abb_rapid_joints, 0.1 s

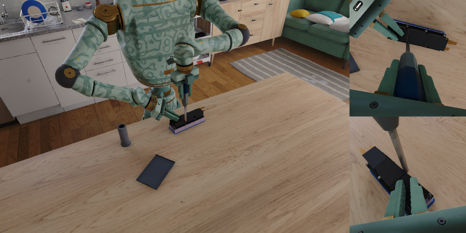R joints 62 51 -112 118 -15 -25 -96, 369 -77 832, 42 71 -57, 86 -51 0, 10. L joints 81 7 -85 97 115 -116 -48, 394 -38 962, -1 0 -100, -8 100 0, 29. Torso joints 354. Base. Camera 1135 -427 1517, -71 32 -63, 45 89 -5
T_ROB_R: MoveAbsJ [62.3,50.6,-112.0,117.7,-15.3,-25.3,-95.9], vmax, fine, tool0;
T_ROB_R: g_MoveTo 10.0;
T_ROB_L: MoveAbsJ [80.9,6.7,-85.0,96.7,114.7,-116.4,-48.0], vmax, fine, tool0;
T_ROB_L: g_MoveTo 28.8;
Set_torso [354.1];
Set_base [0.0,0.0,0.0];

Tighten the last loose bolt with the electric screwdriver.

T_ROB_R: MoveAbsJ [62.4,50.3,-112.3,117.5,-15.0,-25.5,-96.0], vmax, fine, tool0;
T_ROB_L: MoveAbsJ [83.6,8.3,-84.7,98.9,118.0,-117.2,-46.7], vmax, fine, tool0;
T_ROB_L: g_MoveTo 0.0;
Set_base [0.1,0.2,0.0];
